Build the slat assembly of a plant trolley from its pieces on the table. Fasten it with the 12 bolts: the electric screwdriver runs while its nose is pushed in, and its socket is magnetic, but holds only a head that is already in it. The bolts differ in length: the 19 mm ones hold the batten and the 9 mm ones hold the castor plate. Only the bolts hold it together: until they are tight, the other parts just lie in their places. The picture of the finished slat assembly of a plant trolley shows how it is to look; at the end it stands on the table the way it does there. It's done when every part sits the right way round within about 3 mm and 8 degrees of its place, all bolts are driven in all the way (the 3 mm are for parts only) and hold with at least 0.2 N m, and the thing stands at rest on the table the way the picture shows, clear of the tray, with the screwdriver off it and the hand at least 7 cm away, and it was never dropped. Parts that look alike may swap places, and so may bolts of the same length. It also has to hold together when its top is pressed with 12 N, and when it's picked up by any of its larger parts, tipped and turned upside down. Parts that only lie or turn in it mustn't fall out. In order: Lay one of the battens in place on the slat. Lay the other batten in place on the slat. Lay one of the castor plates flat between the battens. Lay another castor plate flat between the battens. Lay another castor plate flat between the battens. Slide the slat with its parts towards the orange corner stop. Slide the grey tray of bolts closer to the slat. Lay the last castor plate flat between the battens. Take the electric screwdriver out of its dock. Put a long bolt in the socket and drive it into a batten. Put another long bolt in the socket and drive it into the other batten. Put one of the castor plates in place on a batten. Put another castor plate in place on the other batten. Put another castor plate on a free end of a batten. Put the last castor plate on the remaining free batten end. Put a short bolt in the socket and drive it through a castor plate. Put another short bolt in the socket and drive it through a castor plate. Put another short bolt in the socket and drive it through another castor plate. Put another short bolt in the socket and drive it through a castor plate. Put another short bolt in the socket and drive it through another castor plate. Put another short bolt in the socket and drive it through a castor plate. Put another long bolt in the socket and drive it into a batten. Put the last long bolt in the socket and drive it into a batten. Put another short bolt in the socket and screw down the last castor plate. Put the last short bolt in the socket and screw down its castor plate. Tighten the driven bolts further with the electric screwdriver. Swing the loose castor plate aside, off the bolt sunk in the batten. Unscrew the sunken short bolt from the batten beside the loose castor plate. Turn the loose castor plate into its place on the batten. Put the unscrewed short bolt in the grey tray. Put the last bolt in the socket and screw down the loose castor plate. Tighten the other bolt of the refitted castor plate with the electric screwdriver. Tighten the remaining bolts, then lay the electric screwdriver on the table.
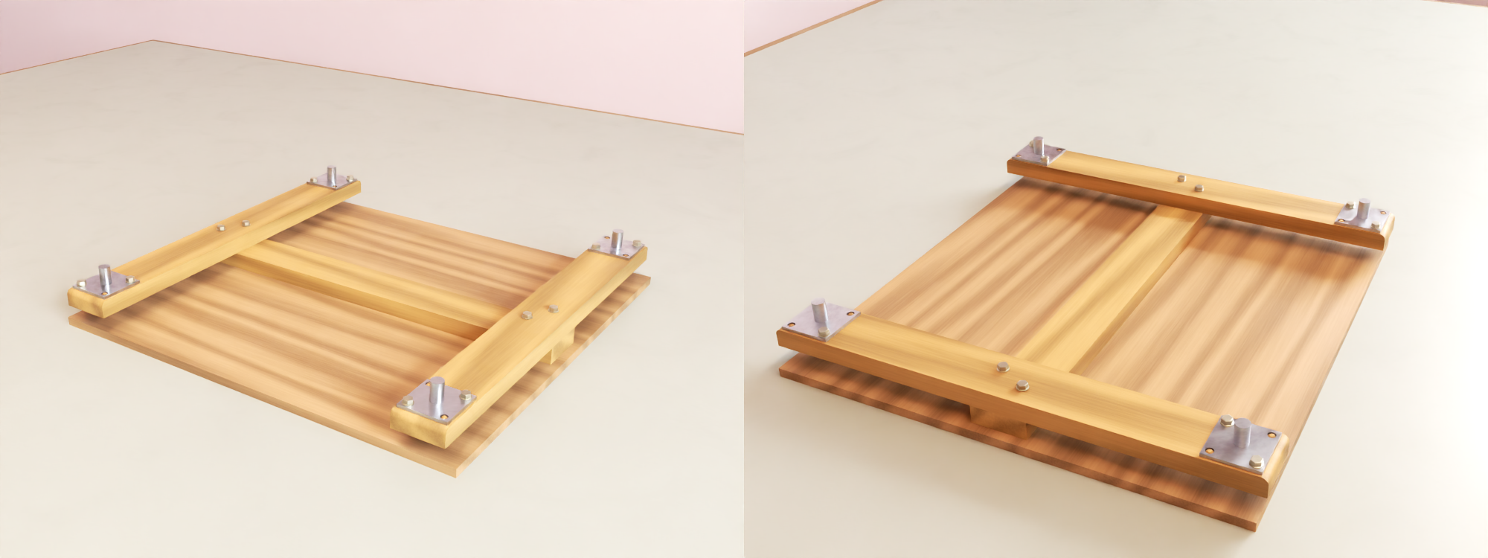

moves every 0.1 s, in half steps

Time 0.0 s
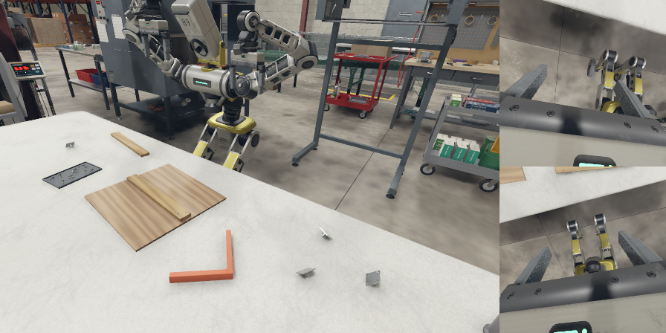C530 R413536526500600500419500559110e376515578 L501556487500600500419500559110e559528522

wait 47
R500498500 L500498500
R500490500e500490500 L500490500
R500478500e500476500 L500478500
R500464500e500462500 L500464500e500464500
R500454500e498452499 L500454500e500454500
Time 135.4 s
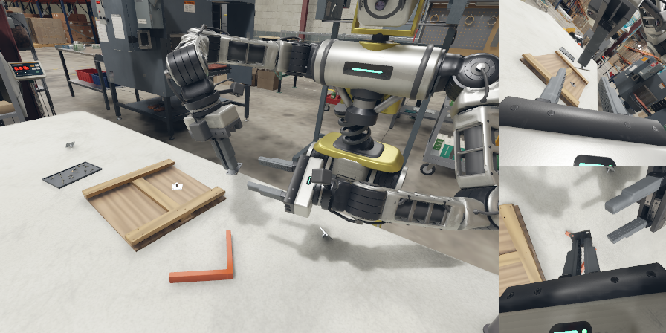C530 R493572373535594497573471438007e470517447 L507571367410501544537450578053e626582355

R456532553506524525500 L514498492
R449538563507530528500
R446542568504534531500e489496564
R441546569503536533500
R441548569502534532500 L502500501
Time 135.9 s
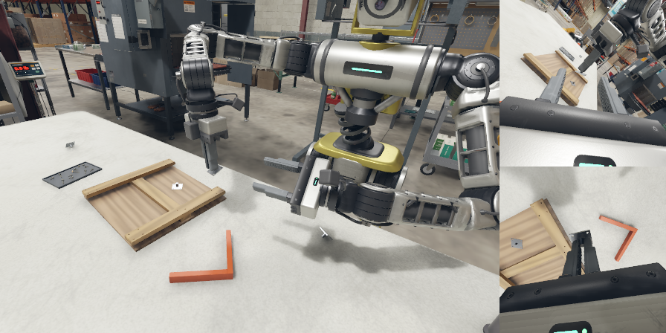C530 R479582389508600495558491419007e467516463 L508571366410501544537450578053e628582355

R442554568501534529500
R444556564499534528500 L500500500
R447556563497532528500
R450556561494530529500e504514547
R454556559493528526500
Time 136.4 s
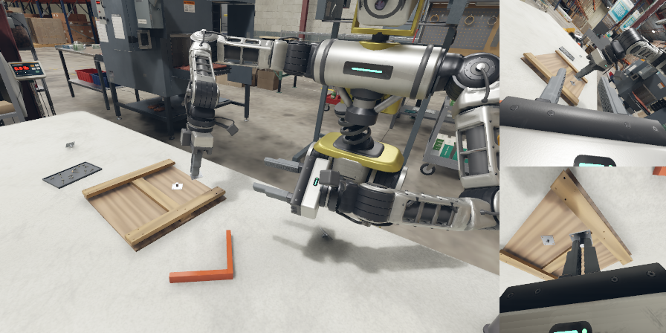C530 R465597407481598494532501405007e467521478 L508571366410501544537450578053e628582355

R460556550494524522500
R469554539496520518500
R479550527497514512500
R490546513499506506500
R497542505
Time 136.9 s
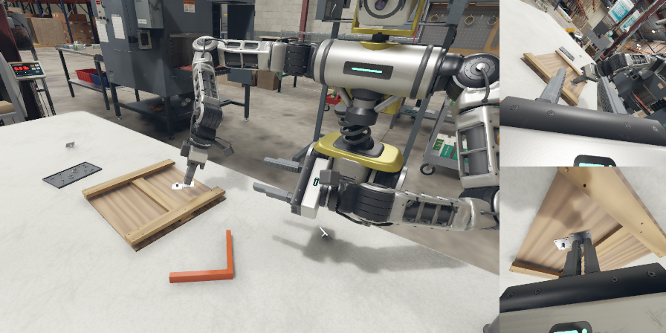C530 R458611416466594495516501401007e468526482 L508571366410501544537450578053e628582355

R500536500
R500528500
R500518500
R500512500
R500508500
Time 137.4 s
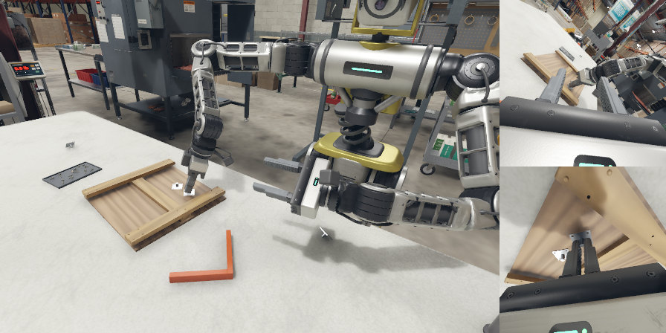C530 R458618416466594495517501401007e467528480 L508571366410501544537450578053e628582355

R500508500
R500506500
R500504500
R500502500
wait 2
R500502500500500500500
hold
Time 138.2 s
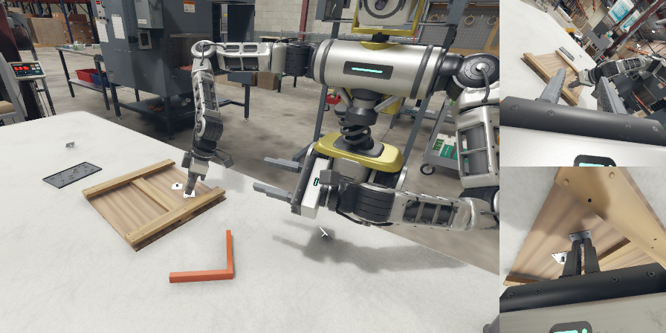C530 R458619416466594495517501401007e467529479 L508571366410501544537450578053e628582355

hold
hold
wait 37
R500502500500500500516
L502500501499500497500
L507498504500502493500
